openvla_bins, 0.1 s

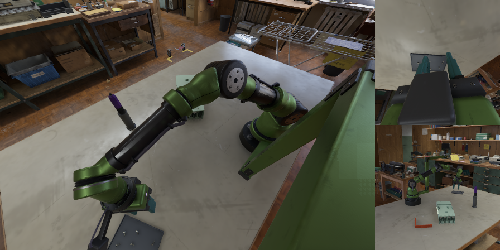R -132 249 376, 13 69 71, 99 -13 -6, 44. Camera 536, 0 -58 -81

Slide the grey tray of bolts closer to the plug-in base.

125 135 127 127 132 141 120
